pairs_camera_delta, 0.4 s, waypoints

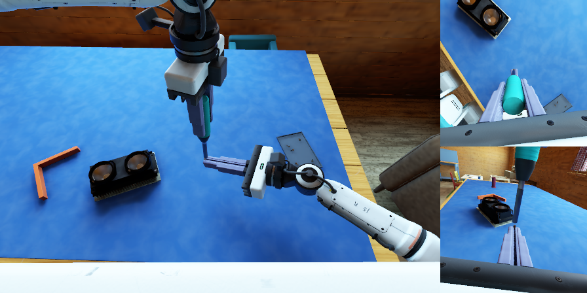R -31 43 593, -91 -13 40, 35 -77 53, 2. L -37 -50 459, -1 57 82, 34 -77 53, 33. Base. Head 0 56. Camera 605, 0 -56 -83

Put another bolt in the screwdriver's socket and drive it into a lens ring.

R: position x=+0 y=-1 z=-1 grip=-1 | L: position x=-4 y=+3 z=+9 rotation rx=+0.0 ry=+0.1 rz=+0.0 grip=-33 | base forward=+0 left=+0 turn_left=+0.0
